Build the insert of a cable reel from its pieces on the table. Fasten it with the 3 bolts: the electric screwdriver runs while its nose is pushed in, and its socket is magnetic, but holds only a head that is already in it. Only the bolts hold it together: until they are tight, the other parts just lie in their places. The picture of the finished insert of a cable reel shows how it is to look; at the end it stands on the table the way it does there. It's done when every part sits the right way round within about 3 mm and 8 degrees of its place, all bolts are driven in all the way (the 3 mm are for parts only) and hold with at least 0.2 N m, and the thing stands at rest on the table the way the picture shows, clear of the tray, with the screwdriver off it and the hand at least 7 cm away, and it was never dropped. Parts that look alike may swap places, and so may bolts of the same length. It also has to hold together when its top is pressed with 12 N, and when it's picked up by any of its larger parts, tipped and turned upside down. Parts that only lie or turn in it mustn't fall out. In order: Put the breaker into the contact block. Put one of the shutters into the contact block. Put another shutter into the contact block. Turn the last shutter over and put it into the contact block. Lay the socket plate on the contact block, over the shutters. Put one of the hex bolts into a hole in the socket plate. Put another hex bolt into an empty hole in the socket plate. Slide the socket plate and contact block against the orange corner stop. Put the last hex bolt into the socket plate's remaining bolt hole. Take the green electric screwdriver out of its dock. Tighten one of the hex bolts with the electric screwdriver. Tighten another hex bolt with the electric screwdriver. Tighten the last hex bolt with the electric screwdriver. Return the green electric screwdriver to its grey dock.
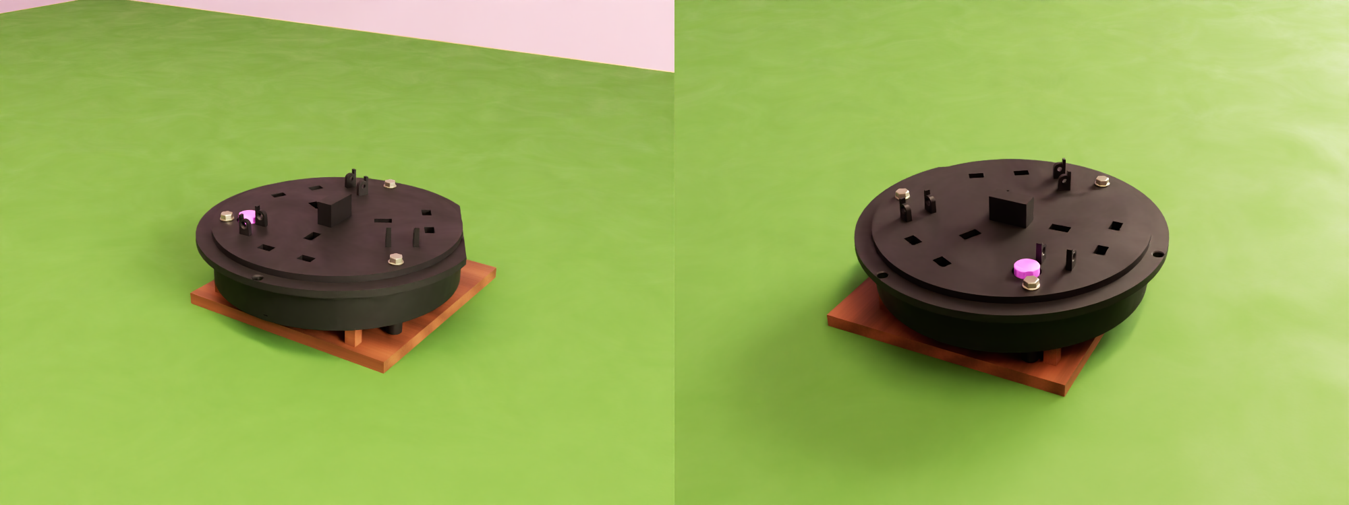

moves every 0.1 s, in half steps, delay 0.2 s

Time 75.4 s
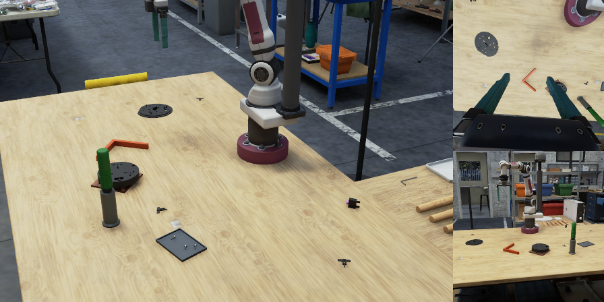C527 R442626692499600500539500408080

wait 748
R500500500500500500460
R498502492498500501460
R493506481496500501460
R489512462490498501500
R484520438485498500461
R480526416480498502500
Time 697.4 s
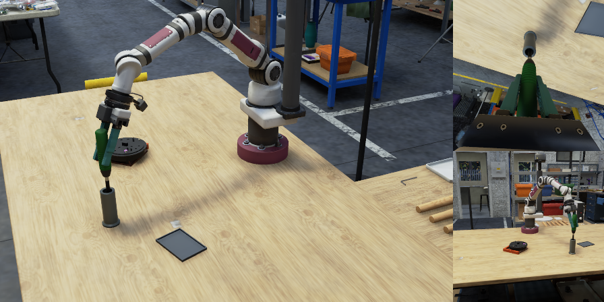C527 R416661558469590470568500427030

R498430523502496499500
R499452546503494497500
R498476573505492494500
R497496597505492494500
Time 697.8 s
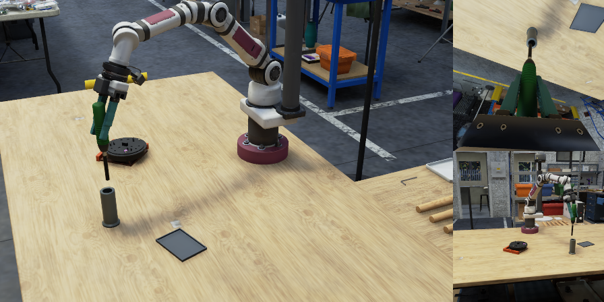C527 R416645562470591471570500428030

R496508609505492494500
R497512611505492494500
R497512611503492497500
R495508614
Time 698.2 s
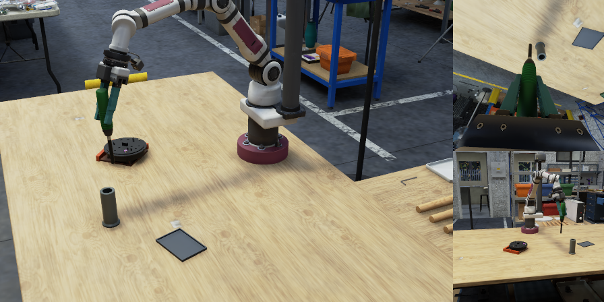C527 R415645581475592471574499432030

R496508618501498498500
R498510617
R499510613501500502500
R499510611499502504500
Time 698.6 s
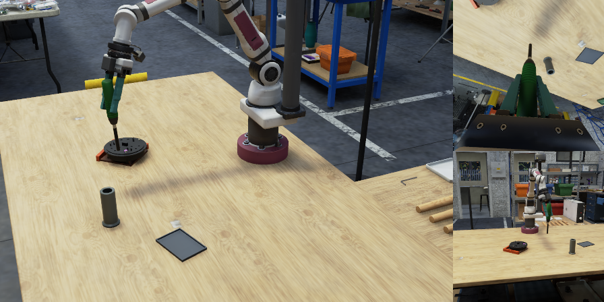C527 R414647604477593470576498435030

R497512613499504504500
R497514611499504504500
R495520599500504506500
R494526581502504506500
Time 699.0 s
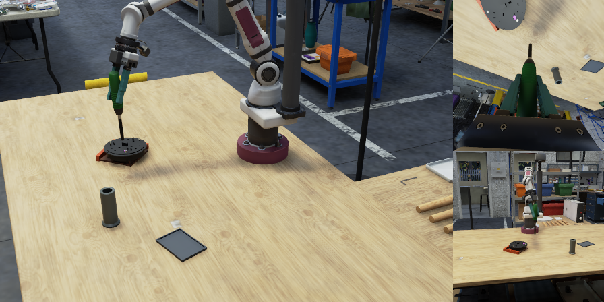C527 R414649627474591468575498434030

R497540553503504503500
R500550527
R501546510
R499530504
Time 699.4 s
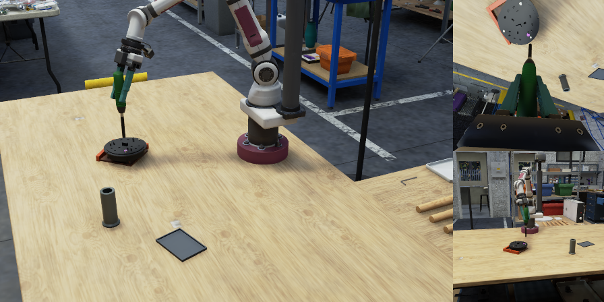C527 R413656641470590469574501432030

R499514502501500502500
hold
hold
hold
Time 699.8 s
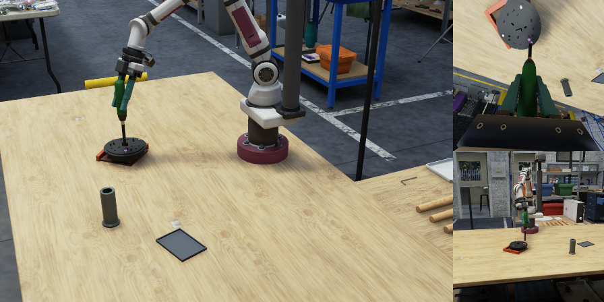C527 R413662642470590469573502432030

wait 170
R502502499
R502508499
R503514497
R503518495
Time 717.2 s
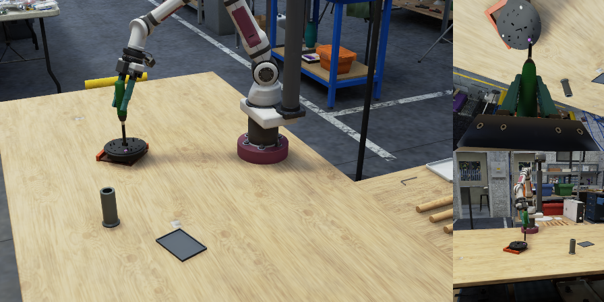C527 R413662642470590470573502432030

R505518496
R504516499
R502510499
R500506500
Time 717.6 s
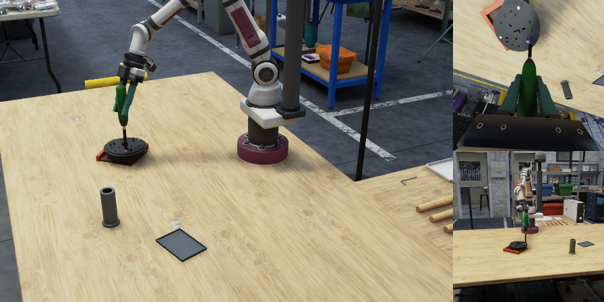C527 R414666641470590469573502432030

R500504500
hold
hold
hold
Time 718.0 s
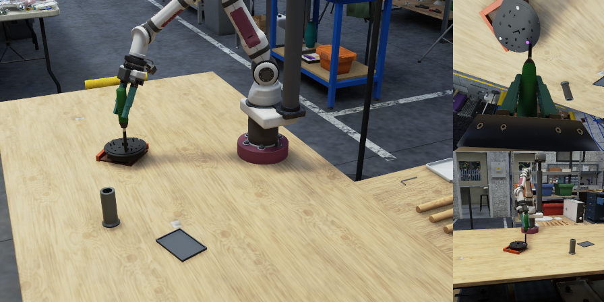C527 R414667641469590469573502432030

hold
hold
R500502500
R500508500
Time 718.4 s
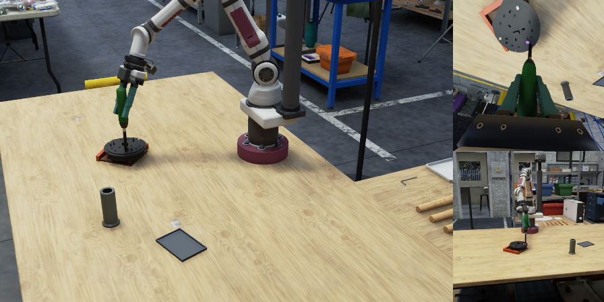C527 R414667641469590469573502432030

R500512500
R500512500
R500510500
R500510500
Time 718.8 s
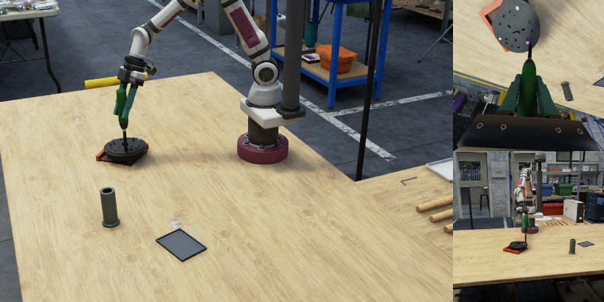C527 R413668641469590469573502432030

R502512499
R502514499
hold
R500514500
